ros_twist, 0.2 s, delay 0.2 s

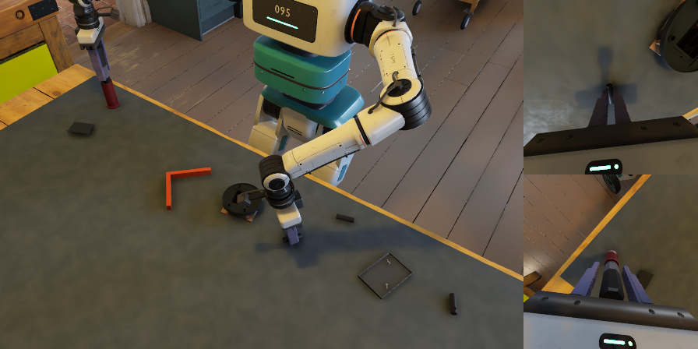R 368 -567 136, 0 0 -100, 78 63 0, 55. L 462 272 18, -17 12 -98, -58 -81 0, 13. Base. Camera 1030 609 930, -55 -42 -72, -61 79 0

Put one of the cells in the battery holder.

right_twist: {linear: {x: -0.004, y: -0.003, z: 0.191}, angular: {x: 0.00, y: 0.00, z: 0.00}}
right_gripper: {position: 0.055}
left_twist: {linear: {x: -0.005, y: -0.029, z: 0.126}, angular: {x: -0.10, y: -0.02, z: -0.13}}
left_gripper: {position: 0.000}
cmd_vel: {linear: {x: 0.000, y: 0.000}, angular: {z: 0.00}}
